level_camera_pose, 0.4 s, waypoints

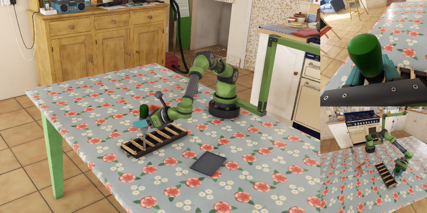R -74 667 1233, -81 45 38, 42 0 91, 42. Camera 814, 1 43 90, 100 -2 0
R481667558419545538542500591042

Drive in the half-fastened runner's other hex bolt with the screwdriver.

R481666559420548536542502591033
